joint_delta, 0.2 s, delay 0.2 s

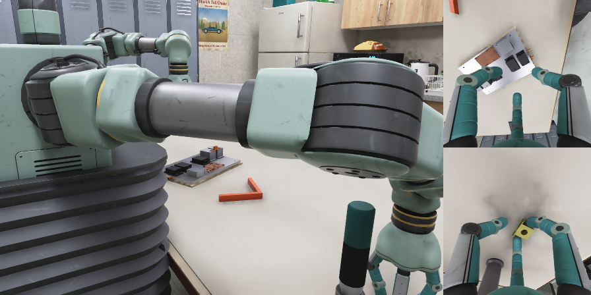R joints 99 62 -123 87 -105 77 -88, 485 -459 16, 0 0 -100, -3 -100 0, 38, tips 0 -27 147, 24 13 146, -23 13 146. L joints 118 58 -109 118 -109 107 -134, 416 297 209, 0 0 -100, -92 -40 0, 58, tips 0 37 146, 32 -19 147, -32 -18 147. Torso joints 288. Base. Camera -8 -716 421, 48 83 -27, 87 -50 1

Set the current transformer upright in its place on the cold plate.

R486498506494499492501501t500500500i500500500m500500500 L496500501500498498502500t500499500i500500500m500500500 T502 B500500500
